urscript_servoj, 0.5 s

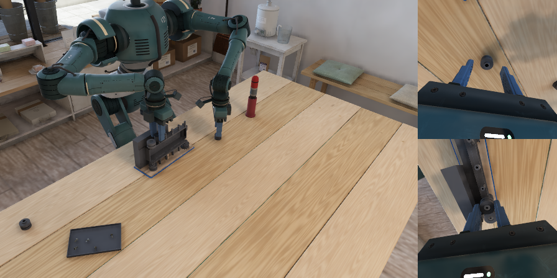R joints 88 59 -88 111 -92 90 -40, 429 -261 142, 1 0 -100, 100 4 1, 29. L joints 97 11 -118 84 -79 64 -66, 474 25 47, 0 0 -100, -71 71 0, 58. Torso joints 340. Base. Camera 1177 -890 850, -51 62 -60, 75 66 4
servoj([1.5314, 1.0330, -1.5414, 1.9396, -1.5971, 1.5647, -0.7051]) # right
rq_move(188) # right
servoj([1.6897, 0.1920, -2.0647, 1.4631, -1.3870, 1.1199, -1.1600]) # left
rq_move(120) # left
set_torso([0.340])
set_base([0.000, 0.000, 0.0000])

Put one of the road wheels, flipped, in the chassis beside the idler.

servoj([1.5277, 1.0296, -1.5432, 1.9417, -1.6004, 1.5642, -0.6996]) # right
rq_move(209) # right
servoj([1.6904, 0.1928, -2.0649, 1.4650, -1.3878, 1.1191, -1.1588]) # left
set_base([0.000, 0.000, 0.0001])
